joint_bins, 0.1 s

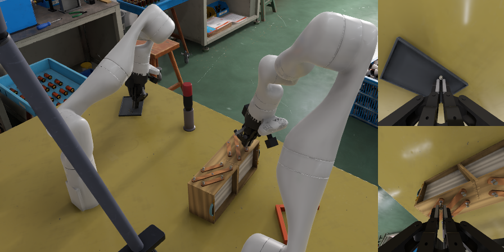R joints 10 32 -32 101 7 36 30, 462 -3 168, 9 32 -94, -94 34 3, 6. L joints -2 64 52 75 -36 72 -118, 507 606 30, -27 4 -96, -14 -99 0, 3. Camera -348 -544 945, 57 56 -60, 68 -73 -4

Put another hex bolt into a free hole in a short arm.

128 128 128 129 128 126 128 10 128 128 128 128 128 128 128 11
